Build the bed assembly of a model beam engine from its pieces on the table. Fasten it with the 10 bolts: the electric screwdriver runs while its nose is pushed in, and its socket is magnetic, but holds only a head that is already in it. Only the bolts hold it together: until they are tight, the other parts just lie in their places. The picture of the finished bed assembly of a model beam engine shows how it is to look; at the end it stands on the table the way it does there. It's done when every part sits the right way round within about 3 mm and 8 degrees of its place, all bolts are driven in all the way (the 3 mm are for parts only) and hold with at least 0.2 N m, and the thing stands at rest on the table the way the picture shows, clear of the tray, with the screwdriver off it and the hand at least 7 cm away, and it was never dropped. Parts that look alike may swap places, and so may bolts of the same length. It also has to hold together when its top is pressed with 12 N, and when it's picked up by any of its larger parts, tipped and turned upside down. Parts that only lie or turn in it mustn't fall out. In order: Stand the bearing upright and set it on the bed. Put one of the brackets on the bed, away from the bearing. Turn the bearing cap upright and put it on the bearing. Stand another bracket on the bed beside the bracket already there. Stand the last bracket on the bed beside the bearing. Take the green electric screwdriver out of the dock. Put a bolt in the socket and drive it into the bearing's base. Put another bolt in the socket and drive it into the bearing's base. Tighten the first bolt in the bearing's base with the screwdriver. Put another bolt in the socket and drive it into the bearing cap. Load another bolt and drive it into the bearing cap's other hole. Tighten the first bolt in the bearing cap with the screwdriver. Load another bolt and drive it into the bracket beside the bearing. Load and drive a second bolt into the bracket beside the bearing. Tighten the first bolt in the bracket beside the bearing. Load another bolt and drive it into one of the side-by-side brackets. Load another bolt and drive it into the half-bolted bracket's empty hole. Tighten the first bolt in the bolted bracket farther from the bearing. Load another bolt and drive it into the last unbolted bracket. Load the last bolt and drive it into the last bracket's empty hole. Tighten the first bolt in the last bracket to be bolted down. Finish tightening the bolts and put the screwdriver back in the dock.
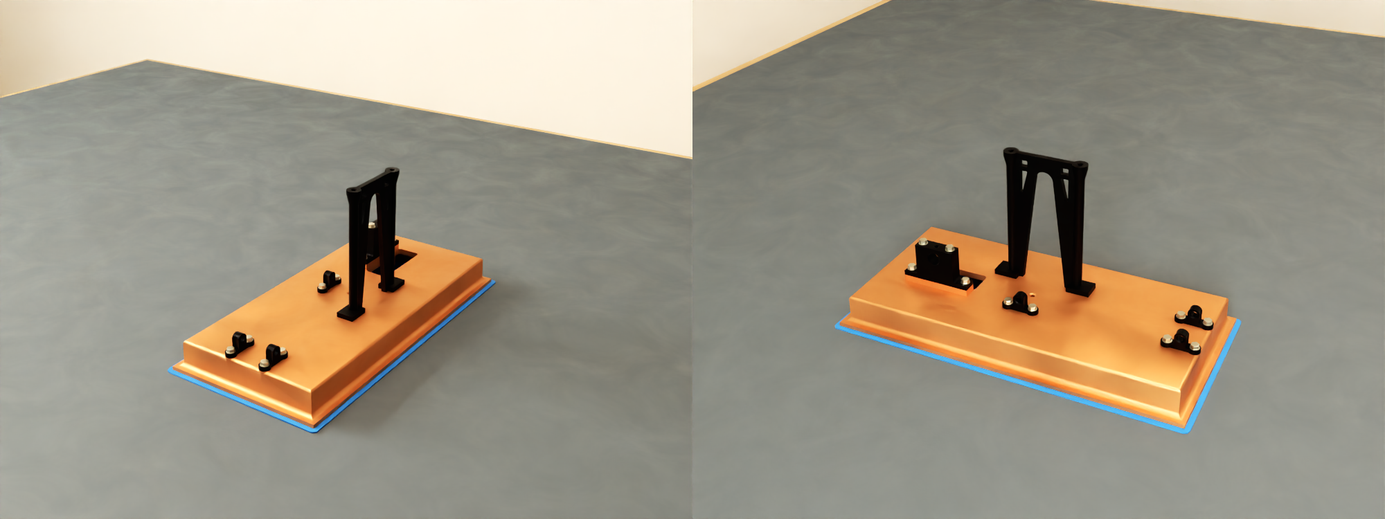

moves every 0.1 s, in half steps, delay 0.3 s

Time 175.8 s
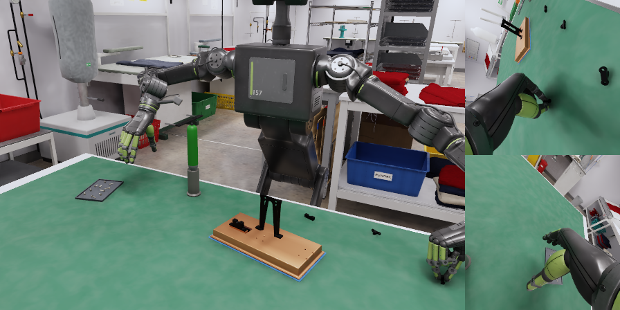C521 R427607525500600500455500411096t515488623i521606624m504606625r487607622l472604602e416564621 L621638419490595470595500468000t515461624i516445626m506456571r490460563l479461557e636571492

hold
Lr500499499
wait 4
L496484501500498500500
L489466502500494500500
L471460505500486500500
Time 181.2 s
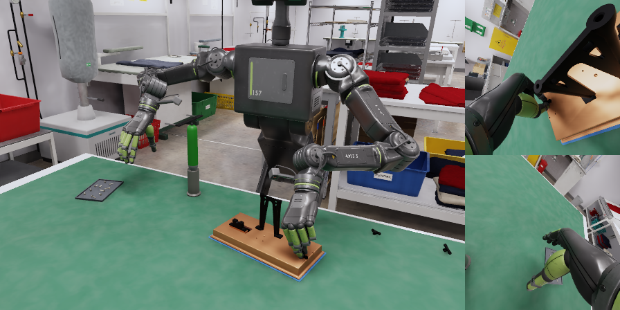C521 R427607526500600500455500411096t515488623i521606624m504606625r487607622l472604602e416564621 L542631431526595481560500580000t515461624i516445626m506456567r490459559l479459553e615589489

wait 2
Lt501497499i501504499
Lt500501500i500499500
Lt500503500i500498500
Lt500504500i499496500
Lt500509500i499490499m500500502r500500502l500500502
Lt500507500i499492499l500501504
Lm500500502r500501505l500501504
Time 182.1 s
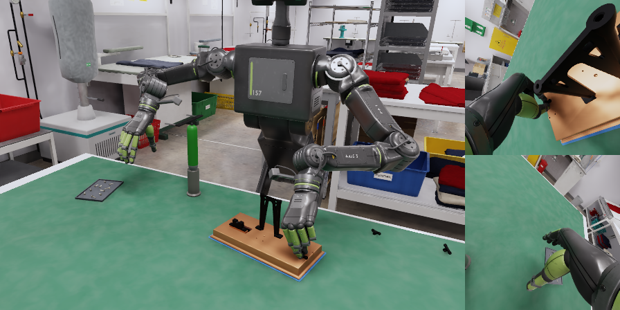C521 R427607526500600500455500411096t515488623i521606624m504606625r487607622l472604602e416564621 L542631431526595481560500580000t515464625i516443626m506456567r490459559l479459553e615589489

Li500499500m500500502r500501505l500501504
L502492502m500500502
L502482502m500500502l500501502
L502474500m500500502
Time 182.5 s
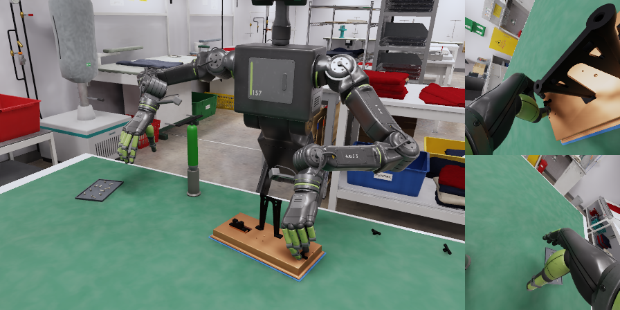C521 R427607526500600500455500411096t515488623i521606624m504606625r487607622l472604602e416564621 L542631431526595481560500580010t515470625i515435625m506456569r490459564l479460558e615588489

L502470498m500500502
L504472499m500500502
L504480501m500500502
L504486501m500500502
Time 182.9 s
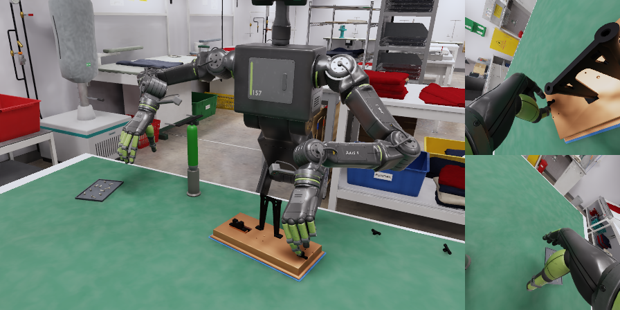C521 R427607526500600500455500411096t515488623i521606624m504606625r487607622l472604602e416564621 L542626431526595481560500580010t515471625i515435625m506456571r490460566l479461560e615587488

Lm500500502
hold
hold
hold
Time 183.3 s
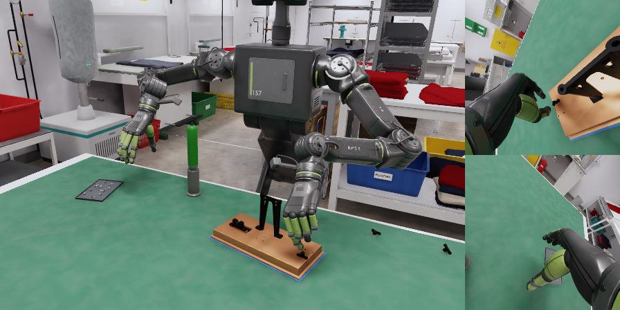C521 R427607526500600500455500411096t515488623i521606624m504606625r487607622l472604602e416564621 L542623431526595481560500580010t515471625i515435625m506456574r490460566l479461560e615586487

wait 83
Li500499500
Lt500507501i499491502
Lt500521502i499476502
Lt500533500i499467499
Lt500534498i500469497
Lt500524496i501481496
Lt500512497i501491498
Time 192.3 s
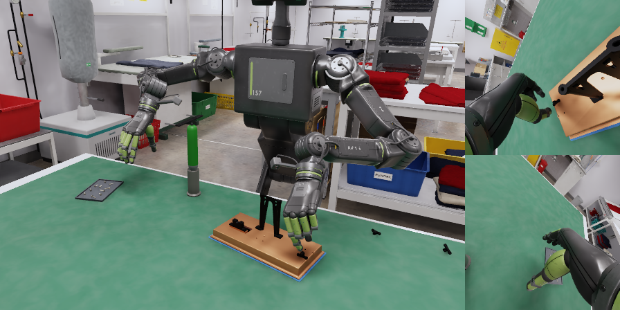C521 R427607526500600500455500411096t515488623i521606624m504606625r487607622l472604602e416564621 L542623431526595481560500580030t515483626i514420628m506456574r490460566l479461560e615586487

hold
hold
hold
hold
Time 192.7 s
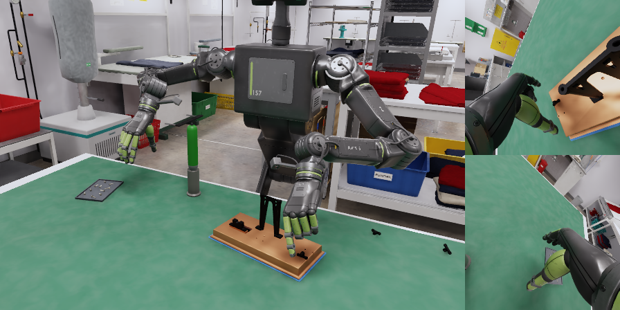C521 R427607526500600500455500411096t515488623i521606624m504606625r487607622l472604602e416564621 L542623430526595481560500580071t515512623i515394624m506456574r490460566l479461560e615586487

hold
Lt500496501i500502501
L507500505504504501500t500484501i500511502
L516502513508512501500t500483499i500511502
L525502521512522502500t500486496i500513499
L534500527516528503500t500489489i500511492
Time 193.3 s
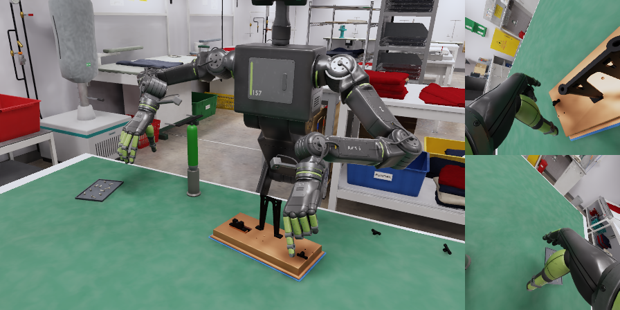C521 R427607526500600500455500411096t515488623i521606624m504606625r487607622l472604602e416564621 L543623431526595482560499580065t515508624i515398625m506456574r490460566l479461560e616586487

L535500531518530501500t501489485i500511488
L533502530518532501500t501489487i501511484
L527502531518532501500t501494492i501510489
L524504533518532501500t500497497i500503494
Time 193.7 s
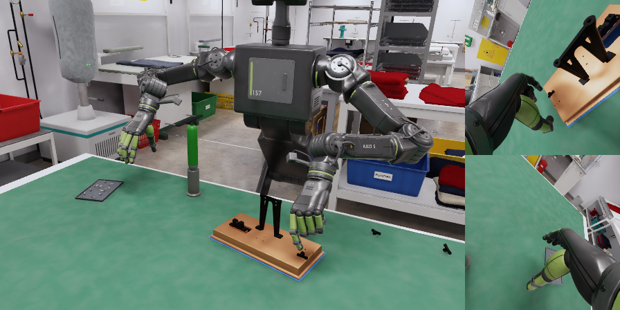C521 R427607526500600500455500411096t515488623i521606624m504606625r487607622l472604602e416564621 L549624436522597488575492566037t516488614i515416619m506456574r490460566l479461560e626581490

L520504534518532501500t500498499i500503498
L516504533518530503500t500496499i500500499m500500499
L516504533518530503500t500494499i500504499m500500497r500500498l500499498
L514504533518532501500t501493499i501505499r500500497l500500497
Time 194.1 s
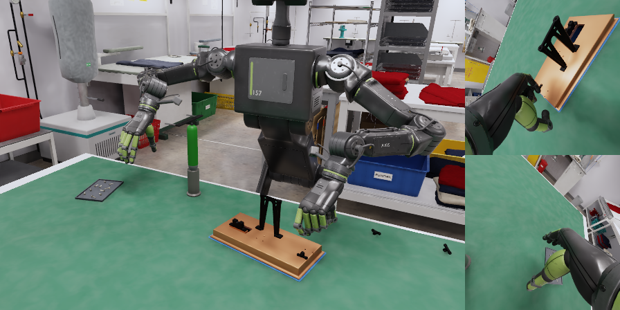C521 R427607526500600500455500411096t515488623i521606624m504606625r487607622l472604602e416564621 L554625444519598495589485544027t516482607i516424608m506456574r490460566l479461560e633576492

L512504533518532501500m500500497l501500497
L510502532518532501500t500504501i500499501m500500502r500500502l500500502
L508502532518530501500r500500502l500500502
L508504534518530501500m500500503r500500502
